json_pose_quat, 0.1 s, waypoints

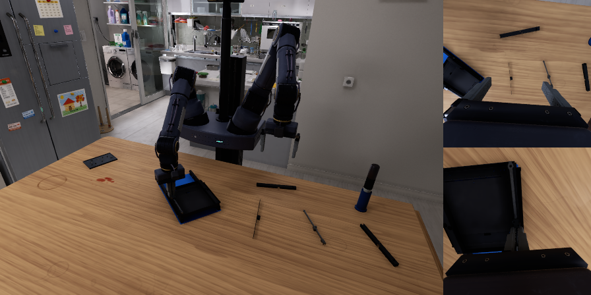R 563 3 55, 0 0 -100, 77 -63 0, 3. L 403 391 262, 0 0 -100, 0 100 0, 110. Base. Camera 1301 503 723, -83 -32 -46, -37 93 3
{"right": {"position": [0.563, 0.003, 0.055], "rotation": [0.000, 0.903, 0.429, -0.001], "gripper": 0.003}, "left": {"position": [0.403, 0.391, 0.262], "rotation": [0.001, -0.002, -1.000, 0.001], "gripper": 0.110}, "base": [0.000, 0.000, 0.000]}

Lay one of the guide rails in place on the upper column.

{"right": {"position": [0.562, 0.004, 0.052], "rotation": [-0.001, 0.903, 0.429, -0.002], "gripper": 0.000}, "left": {"position": [0.403, 0.390, 0.263], "rotation": [0.001, -0.002, -1.000, 0.000]}, "base": [0.001, -0.001, 0.000]}
